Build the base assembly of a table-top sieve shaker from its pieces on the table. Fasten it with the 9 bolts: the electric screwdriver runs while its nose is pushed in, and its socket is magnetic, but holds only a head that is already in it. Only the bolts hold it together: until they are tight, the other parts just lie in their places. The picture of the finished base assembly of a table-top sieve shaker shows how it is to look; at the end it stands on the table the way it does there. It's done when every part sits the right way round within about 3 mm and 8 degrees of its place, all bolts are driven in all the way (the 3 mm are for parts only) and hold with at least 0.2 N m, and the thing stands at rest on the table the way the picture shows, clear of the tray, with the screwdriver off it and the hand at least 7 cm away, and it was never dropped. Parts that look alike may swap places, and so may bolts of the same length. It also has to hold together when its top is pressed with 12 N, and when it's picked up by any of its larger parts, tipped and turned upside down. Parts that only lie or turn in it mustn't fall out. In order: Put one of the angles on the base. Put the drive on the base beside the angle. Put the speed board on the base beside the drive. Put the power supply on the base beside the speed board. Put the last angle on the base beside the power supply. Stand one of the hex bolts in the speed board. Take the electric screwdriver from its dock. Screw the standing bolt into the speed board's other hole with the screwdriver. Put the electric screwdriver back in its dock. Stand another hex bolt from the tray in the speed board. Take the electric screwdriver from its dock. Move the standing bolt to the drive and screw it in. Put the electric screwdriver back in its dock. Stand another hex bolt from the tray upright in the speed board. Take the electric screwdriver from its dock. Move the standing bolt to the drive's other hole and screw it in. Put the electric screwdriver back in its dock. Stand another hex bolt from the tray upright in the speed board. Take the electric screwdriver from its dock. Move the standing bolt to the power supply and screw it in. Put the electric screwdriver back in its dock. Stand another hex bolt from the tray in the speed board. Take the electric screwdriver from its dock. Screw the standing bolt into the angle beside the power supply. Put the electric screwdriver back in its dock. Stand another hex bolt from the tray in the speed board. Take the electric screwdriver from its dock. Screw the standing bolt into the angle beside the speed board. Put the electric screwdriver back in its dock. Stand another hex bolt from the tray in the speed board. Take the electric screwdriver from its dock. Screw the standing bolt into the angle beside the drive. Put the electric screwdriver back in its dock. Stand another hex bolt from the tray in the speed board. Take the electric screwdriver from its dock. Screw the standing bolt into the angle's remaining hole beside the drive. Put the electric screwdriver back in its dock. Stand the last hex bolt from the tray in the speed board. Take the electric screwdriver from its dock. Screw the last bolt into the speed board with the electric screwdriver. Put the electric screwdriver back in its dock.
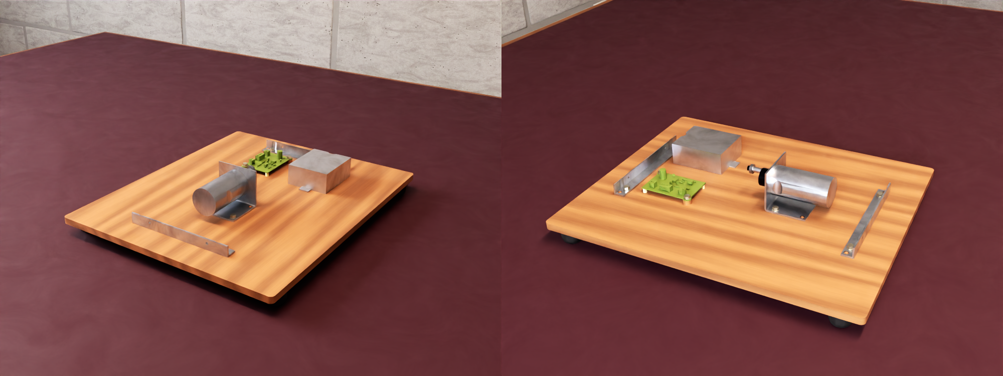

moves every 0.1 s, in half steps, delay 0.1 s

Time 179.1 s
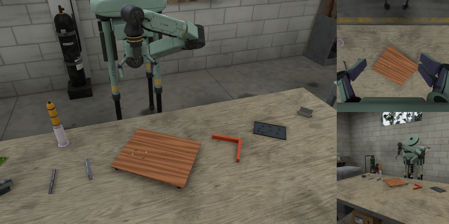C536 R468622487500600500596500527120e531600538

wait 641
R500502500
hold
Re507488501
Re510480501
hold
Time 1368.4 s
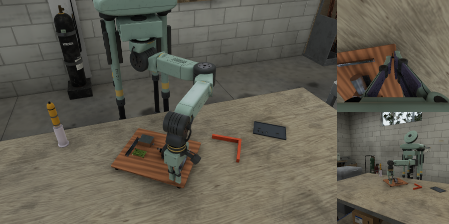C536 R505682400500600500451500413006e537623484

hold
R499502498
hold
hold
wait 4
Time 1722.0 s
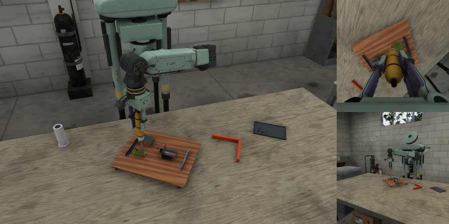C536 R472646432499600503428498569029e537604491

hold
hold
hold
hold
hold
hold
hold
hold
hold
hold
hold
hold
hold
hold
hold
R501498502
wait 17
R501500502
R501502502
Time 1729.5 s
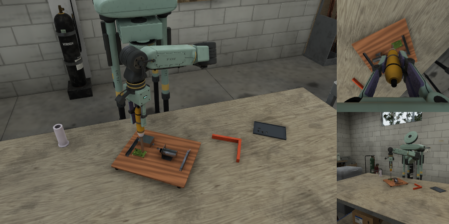C536 R473639435499600503428498569029e537600492

R486464556
R484478573
R482494582
R481512575
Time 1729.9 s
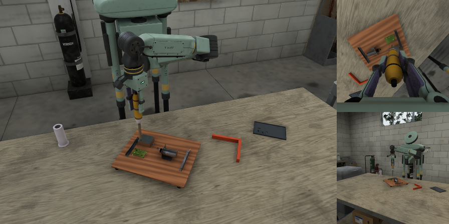C536 R469634450500600502428499569029e540597499

R483528563
R487538546
R491540533
R496530518
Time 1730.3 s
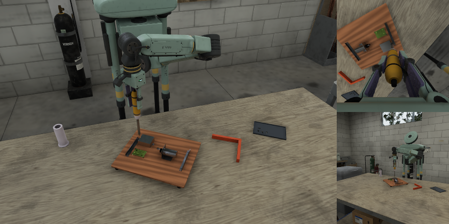C536 R466643461500600502428498569029e543599503

R498518505
hold
R500502500
hold
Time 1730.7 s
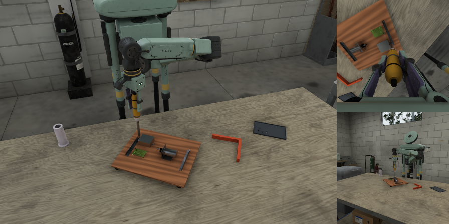C536 R466644461500600503428498569029e544600503

hold
hold
hold
hold
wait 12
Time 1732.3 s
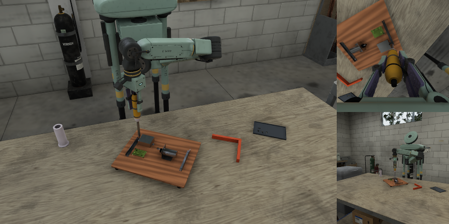C536 R466644461500600503428498569029e544600503

hold
hold
hold
hold
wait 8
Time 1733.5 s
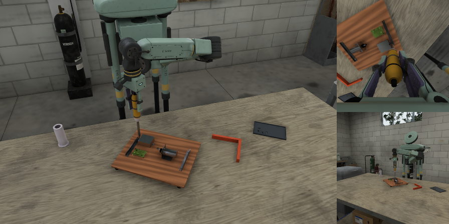C536 R466644461500600503428498569029e544600503

hold
hold
hold
hold
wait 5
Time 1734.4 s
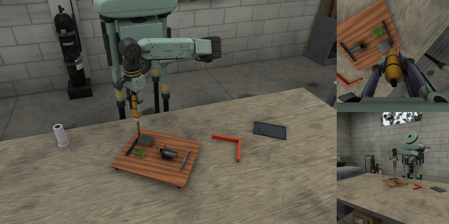C536 R466644461500600503428498569029e544600503

hold
hold
hold
hold
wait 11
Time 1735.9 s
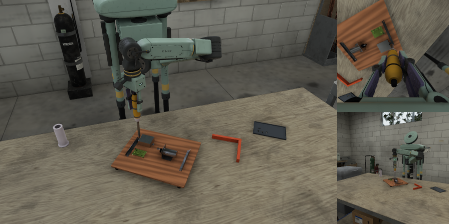C536 R466644461500600503428498569029e544600503

hold
hold
hold
hold
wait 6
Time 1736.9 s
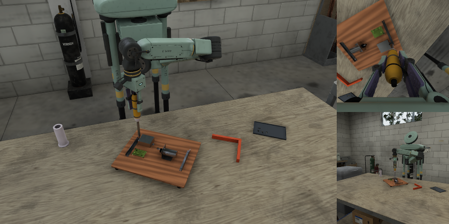C536 R466644461500600503428498569029e544600503

hold
hold
hold
hold
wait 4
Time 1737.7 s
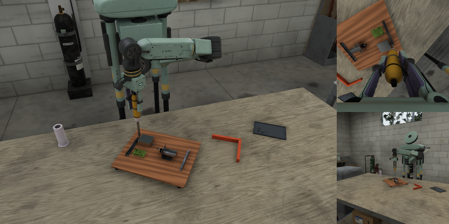C536 R466644461500600503428498569029e544600503

hold
hold
hold
hold
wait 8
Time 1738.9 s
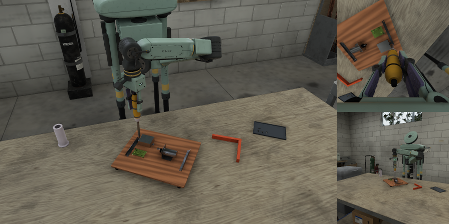C536 R466644461500600503428498569029e544600503

hold
hold
hold
hold
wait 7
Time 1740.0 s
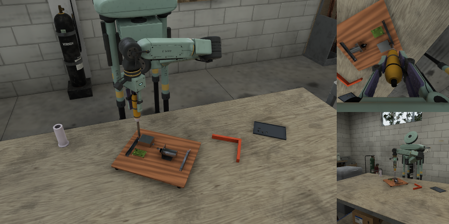C536 R466644461500600503428498569029e544600503

hold
hold
hold
hold
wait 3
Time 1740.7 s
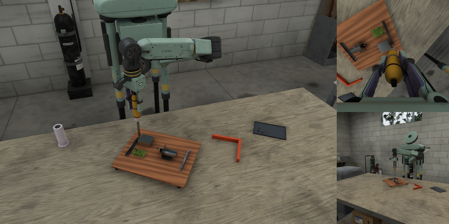C536 R466644461500600503428498569029e544600503

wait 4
R499498498
R494500494
R491502489
R494504490
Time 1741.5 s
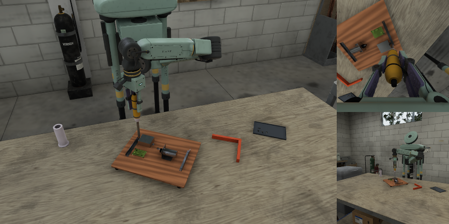C536 R466645460500600503428498569029e543600501

R497504495
R499502498
hold
R500500500
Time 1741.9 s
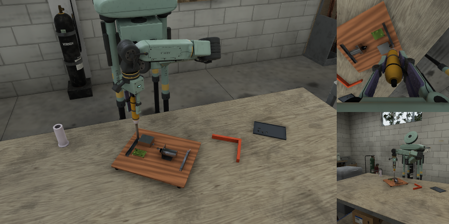C536 R465646459500600503428498569029e543600501

hold
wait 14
R500500500
R500504500
R500506500
